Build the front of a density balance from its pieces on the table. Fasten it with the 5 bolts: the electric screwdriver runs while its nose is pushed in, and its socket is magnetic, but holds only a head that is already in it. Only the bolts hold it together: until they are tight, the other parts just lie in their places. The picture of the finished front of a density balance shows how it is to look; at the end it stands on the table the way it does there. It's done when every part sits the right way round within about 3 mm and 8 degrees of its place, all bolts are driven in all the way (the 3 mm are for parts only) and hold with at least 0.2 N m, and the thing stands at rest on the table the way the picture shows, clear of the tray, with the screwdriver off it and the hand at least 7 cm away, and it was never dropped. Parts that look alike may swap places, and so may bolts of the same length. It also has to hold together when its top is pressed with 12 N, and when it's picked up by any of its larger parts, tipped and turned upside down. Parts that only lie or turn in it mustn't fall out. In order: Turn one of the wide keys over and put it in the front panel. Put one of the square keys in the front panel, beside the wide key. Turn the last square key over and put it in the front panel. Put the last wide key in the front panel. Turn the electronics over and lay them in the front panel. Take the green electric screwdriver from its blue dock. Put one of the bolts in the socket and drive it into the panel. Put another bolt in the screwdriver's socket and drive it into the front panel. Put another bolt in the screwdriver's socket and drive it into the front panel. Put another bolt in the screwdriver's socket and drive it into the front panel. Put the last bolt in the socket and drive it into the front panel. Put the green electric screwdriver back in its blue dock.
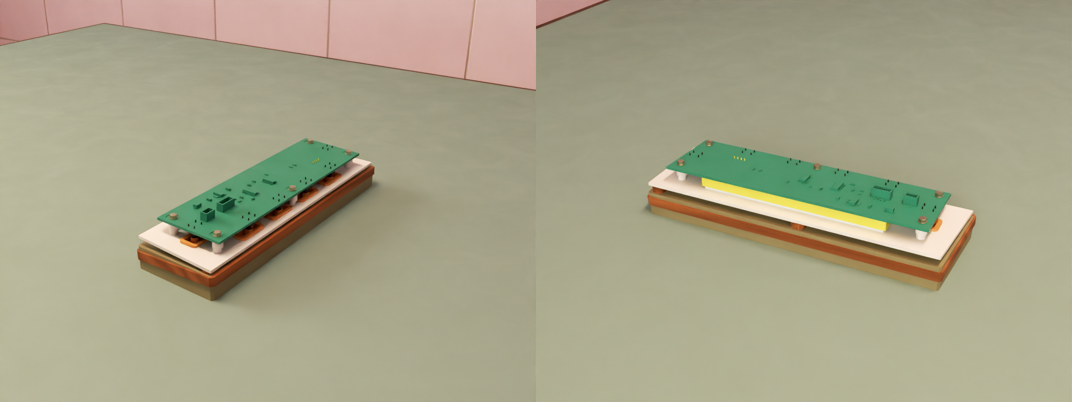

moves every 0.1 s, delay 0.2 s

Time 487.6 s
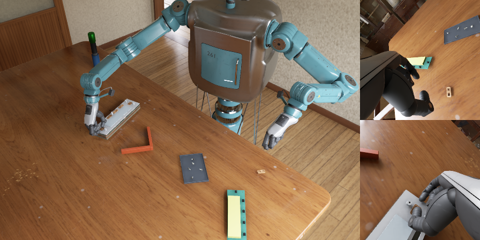C540 R413752540527595515458526413007t518531606i518563608m506543573e439696619 L585723485500600500573500569018t517476607i517430607m506456574e660697540

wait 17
R500498500
R500494500t499495500i499504500
R500489500t499492500i499507500
R499486500499500502500
R499484501497499506500
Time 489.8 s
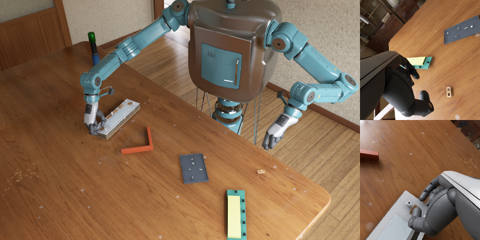C540 R413750540527595515458526413010t517529606i517565608m506543574e439696619 L585723485500600500573500569018t517476607i517430607m506456574e660697540

R498484502495499509500
R497484503493499512500
R498485503492499514500
R499488503493499513500
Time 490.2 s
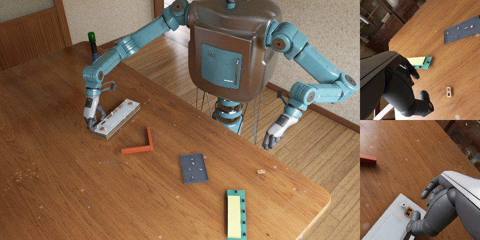C540 R412743540517598510457516411018t517523606i517570608m506543574e437695624 L585723485500600500573500569018t517476607i517430607m506456574e660697540

R500491503494499510500
hold
hold
hold
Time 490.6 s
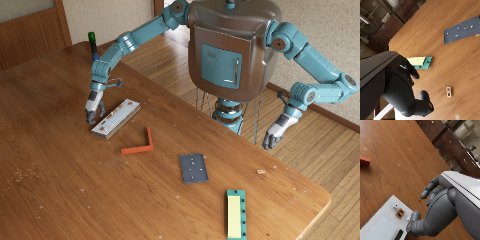C540 R411739541500600500457500410018t517523606i517570608m506543574e436695633 L585723485500600500573500569018t517476607i517430607m506456574e660697540

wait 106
L500501500500499500500t500499500i500501501
L499506500500492500500t500497499i500502500
L498513499500484500500t501494498i501505498m500500497
L498518499500477500500t501487495i502512495
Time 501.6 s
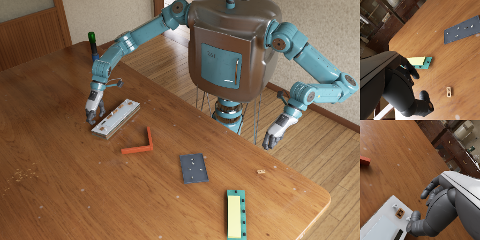C540 R411739541500600500457500410018t517523606i517570608m506543574e436695634 L585723485500600500572500569018t517476607i517430607m506456574e660697540

L498522500500472500500t502481492i503518491m500500497
L497524500499469500500t502481491i503517491m500500497
L497525500499469500500t502488496i502510497m500500497
L498525499500469500500t499512506i498490506m500501503
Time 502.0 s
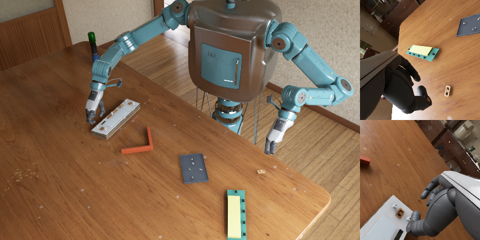C540 R411739541500600500457500410018t517523606i517570608m506543574e436695634 L585731485500600501547500588000t518464602i519441603m506456571e657703542

L498524499500470499500i498489507
L497521499500473499500m500500505
L497517500500478499500
L498510500500487500500
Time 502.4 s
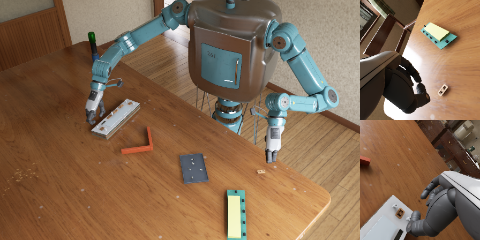C540 R411739541500600500457500410018t517523606i517570608m506543574e436695634 L584741485500600500503500600002t518465605i519439606m506457572e646715544

Lt500501500
hold
hold
hold
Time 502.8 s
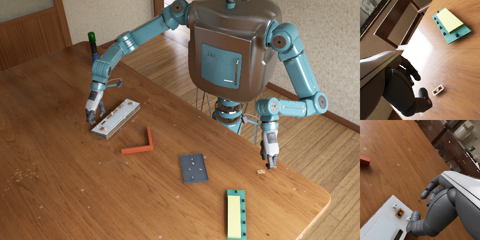C540 R411739541500600500457500410018t517523606i517570608m506543574e436695634 L583746484499600500482500598010t518471606i518435608m506457574e639720545

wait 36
L500501500500504500500
L499501500500512500500
L499501500500520500500
L499501501500527500500
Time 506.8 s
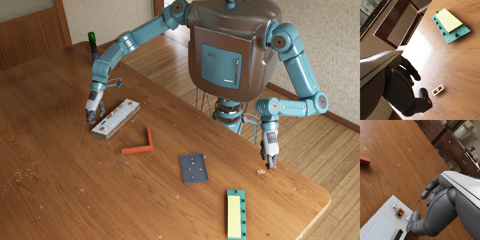C540 R411739541500600500457500410018t517523606i517570608m506543574e436695634 L583746484500600500484500599010t518471606i518435608m506457574e640720545

L499501501500531500500
L499502500500532500500
L499502500500532501500
L499502500500532501500
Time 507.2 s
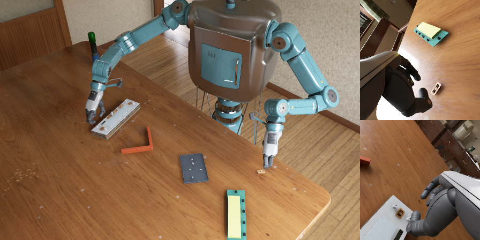C540 R411739541500600500457500410018t517523606i517570608m506543574e436695634 L582747485500600500521500598010t518471606i518435608m506457574e650713545

L499502500500532501500
L499501500500533500500
L499501499500533500500
L499501499500532501500
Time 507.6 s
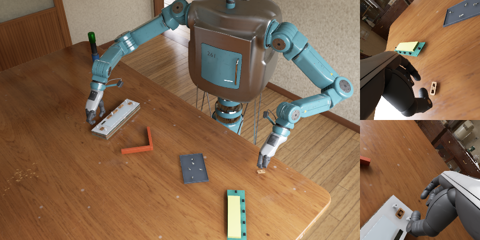C540 R411739541500600500457500410018t517523606i517570608m506543574e436695634 L582748485500600500564500577010t518471606i518435608m506457574e659701542

L499502499501532501500
L499502499501532500500
L499502500500533500500
L498502500500533500500
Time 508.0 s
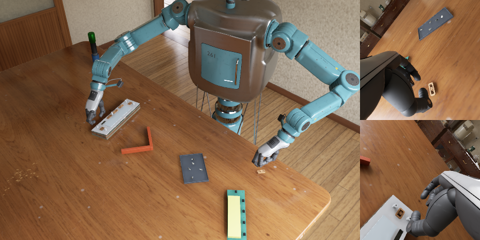C540 R411739541500600500457500410018t517523606i517570608m506543574e436695634 L581748485500600500592500539010t518471606i518435608m506457574e661691535

L498502500500533500500
L498501500500533500500
L499501500500532500500
L499501500500532500500
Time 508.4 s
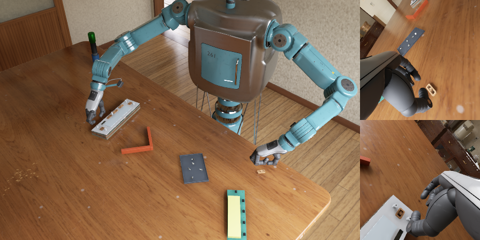C540 R411739541500600500457500410018t517523606i517570608m506543574e436695634 L581749484500600500600500498010t518471606i518435608m506457574e654695530

L498502500500532500500
L498502500500533500500
L498502500500533499500
L498502500500532499500
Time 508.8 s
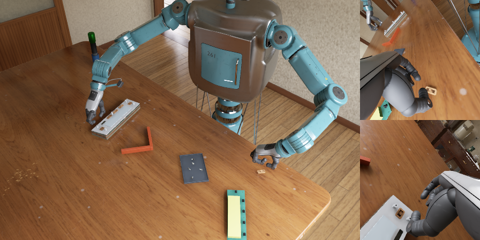C540 R411739541500600500457500410018t517523606i517570608m506543574e436695634 L580750485499600500584501446010t518471606i518435608m506457574e643699523

L498502500499531500500
L498503500500531500500
L499507500500528499500e479491487
L499512499500521499500
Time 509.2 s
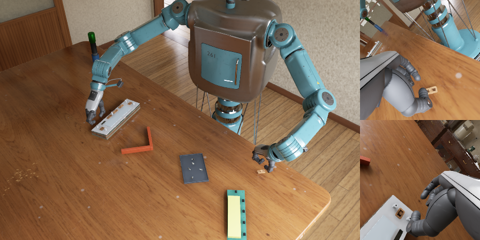C540 R411739541500600500457500410018t517523606i517570608m506543574e436695634 L580750485499600500550501413010t518471606i518435608m506457574e631699517

L500514499499513500500e491495494
L500516501
L500513500500502500500
L500510501
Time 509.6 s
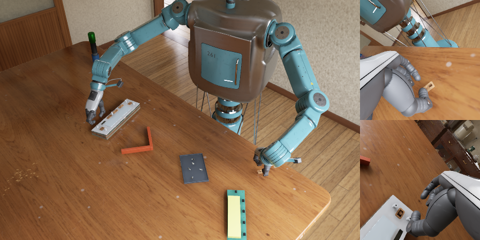C540 R411739541500600500457500410018t517523606i517570608m506543574e436695634 L579755484500600501520501402010t518471606i518435608m506457574e623697512

L500505500
hold
hold
hold
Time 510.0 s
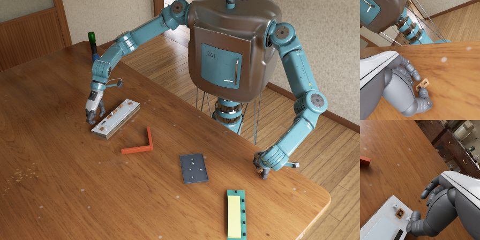C540 R411739541500600500457500410018t517523606i517570608m506543574e436696634 L579759485500600501518501402010t518471606i518435608m506457574e622698513

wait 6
L500501500
hold
L500501500
L500501500
L500501500
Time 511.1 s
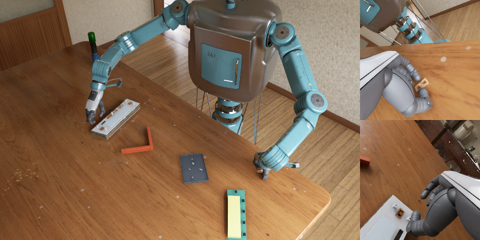C540 R411739541500600500457500410018t517523606i517570608m506543574e436696634 L580759484500600501518501402010t518471606i518435608m506457574e622698513

L500501500
L500501500
hold
L500501500
Li499500500
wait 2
Le498507504
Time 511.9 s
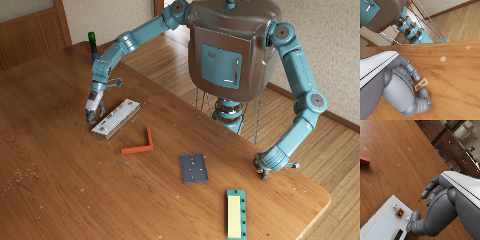C540 R411739541500600500457500410018t517523606i517570608m506543574e436695634 L580760485500600501518501402010t518471606i518435608m506457574e622698513

hold
hold
hold
hold
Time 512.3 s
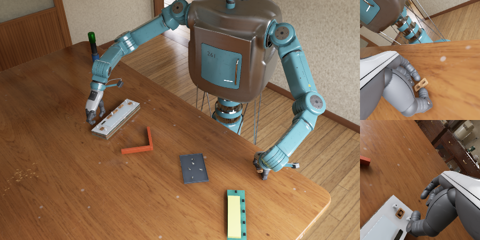C540 R411739541500600500457500410018t517523606i517570608m506543574e436696634 L580760485500600501518501402010t518471606i518435607m506457574e621700514

Lt500499500i500501500
Lt500497499i500503499m500500498
L500501500t500494498i501505498m500500497
Lt500494498i501505498m500500497
Li501504499m500500497
Lt500497499m500500497
Li500503500m500500497
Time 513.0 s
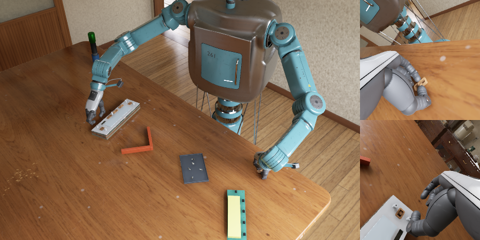C540 R411739541500600500457500410018t517523606i517570608m506543574e436696634 L580760485500600501518501402002t518466605i518440606m506457571e621700514

Lt501497499i500503499m500500497
L500501500t500496499i500504499m500500497
Lt501496499m500500497
Li501504499m500500497
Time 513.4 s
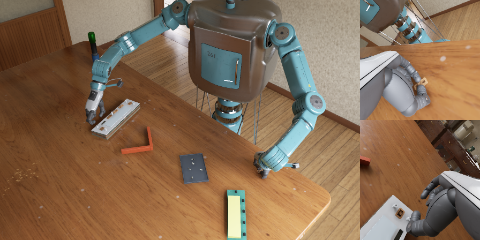C540 R411739541500600500457500410018t517523606i517570608m506543574e436696634 L579760485500600501518501402001t518465604i518441606m506457568e621700514

Lt501496499
Lm500499498
Li500504499
Lt500498500i500502500
Lm500500502e497507504
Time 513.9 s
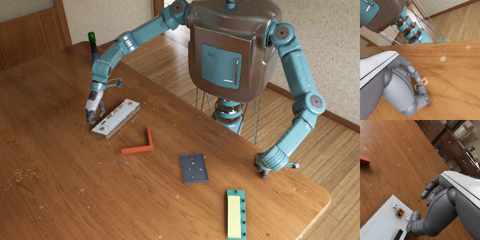C540 R411739541500600500457500410018t517523606i517570608m506543574e436696634 L579760485500600501518501402001t518464605i519441606m506456564e621700514

hold
Lm500500503
hold
Lt500497499i500504498
